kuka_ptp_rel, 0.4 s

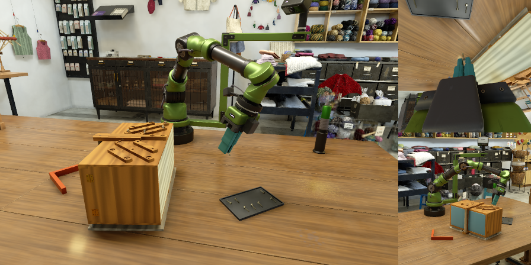R joints -27 47 26 65 -68 114 -39, 388 270 138, -7 -39 -92, 83 -53 16, 6. Camera 1021 324 400, -93 -19 -33, -21 98 1

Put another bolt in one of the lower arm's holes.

PTP_REL {A1 -2.64, A2 -7.45, A3 -9.89, A4 8.84, A5 -12.76, A6 12.27, A7 -23.31}
GRIP(0.3)
